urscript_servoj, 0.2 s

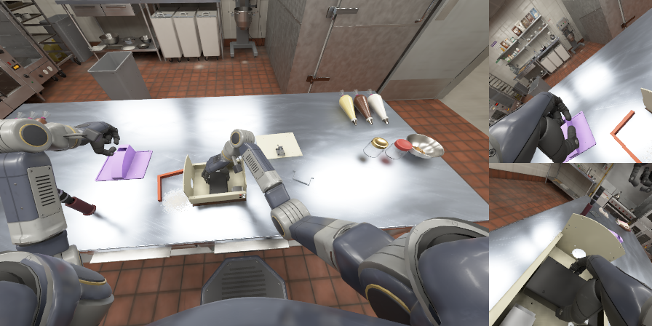R joints -20 40 -4 59 38 -87 -66, 481 84 54, -7 -1 -100, -5 100 0, 63, tips 16 7 125, 24 85 125, 6 85 125, -10 43 56, -22 41 51. L joints 67 50 -42 102 46 -89 -2, 504 398 262, 14 0 -99, -99 0 -14, 3, tips 18 -34 106, 18 -60 108, 6 -44 74, -10 -40 66, -21 -39 60. Torso joints 580. Base. Camera 107 -3 672, 59 -5 -80, -7 -100 0
servoj([-0.3568, 0.6938, -0.0755, 1.0287, 0.6683, -1.5246, -1.1432]) # right
rq_move(88) # right
set_thumb([0.016, 0.007, 0.125]) # right
set_index([0.024, 0.085, 0.125]) # right
set_middle([0.006, 0.085, 0.125]) # right
set_ring([-0.010, 0.043, 0.056]) # right
set_little([-0.022, 0.041, 0.051]) # right
servoj([1.1675, 0.8673, -0.7282, 1.7871, 0.8057, -1.5526, -0.0281]) # left
rq_move(246) # left
set_thumb([0.018, -0.034, 0.106]) # left
set_index([0.018, -0.060, 0.108]) # left
set_middle([0.006, -0.044, 0.074]) # left
set_ring([-0.010, -0.040, 0.066]) # left
set_little([-0.021, -0.039, 0.060]) # left
set_torso([0.580])
set_base([0.000, 0.000, 0.0000])

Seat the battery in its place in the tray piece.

servoj([-0.3586, 0.6971, -0.0766, 1.0324, 0.6668, -1.5294, -1.1355]) # right
rq_move(127) # right
set_thumb([0.018, 0.044, 0.118]) # right
set_index([0.022, 0.067, 0.123]) # right
set_middle([0.006, 0.064, 0.121]) # right
servoj([1.1685, 0.8668, -0.7279, 1.7887, 0.8062, -1.5533, -0.0283]) # left
set_index([0.018, -0.059, 0.108]) # left
set_middle([0.006, -0.044, 0.073]) # left
set_ring([-0.010, -0.041, 0.065]) # left
set_little([-0.021, -0.039, 0.059]) # left
set_base([0.000, 0.000, -0.0001])
